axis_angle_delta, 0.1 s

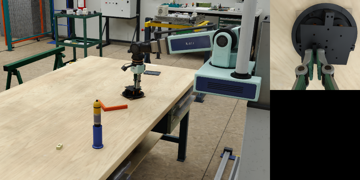R 558 -83 829, 1 0 -100, 86 -51 0, 5. Base. Camera -197 1681 1488, 38 -86 -34, -91 -41 2

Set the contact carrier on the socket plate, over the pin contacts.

position: 0.0 0.0 -0.2; gripper: 0.0
